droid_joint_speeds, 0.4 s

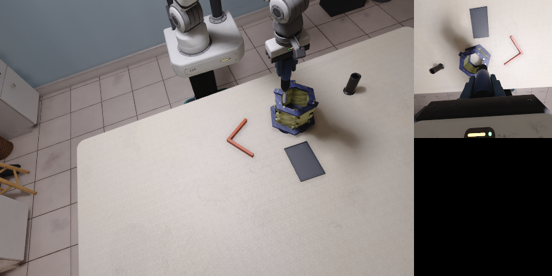R joints -25 20 96 5 64 21, 525 236 336, -3 8 -100, 2 -100 -8, 34. Torso joints 515. Base. Camera 1062 -42 937, -53 -2 -85, 23 96 -17

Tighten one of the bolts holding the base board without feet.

[-0.12, 0.03, 0.00, -0.19, -0.06, 0.21, 0.82, 0.000, 0.000, 0.000, 0.000]
